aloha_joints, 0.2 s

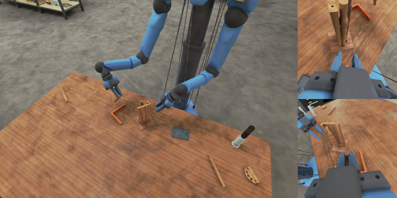R joints 33 19 84 54 -108 -87, 539 -313 956, 29 74 -61, 93 -36 1, 13. L joints -26 -1 100 25 -69 -41, 458 -61 863, 30 -55 -78, -89 -45 -3, 34. Torso joints 720. Base. Camera 1074 172 1724, -58 -29 -76, -43 90 -1
[-0.450, -0.010, 1.746, 0.430, -1.205, -0.713, 0.36, 0.583, 0.338, 1.470, 0.940, -1.883, -1.511, 0.14, 0.720, 0.000, 0.000, 0.000]

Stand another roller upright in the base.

[-0.449, -0.010, 1.747, 0.430, -1.204, -0.713, 0.36, 0.609, 0.212, 1.525, 1.189, -1.752, -1.463, 0.00, 0.720, 0.000, 0.000, 0.000]
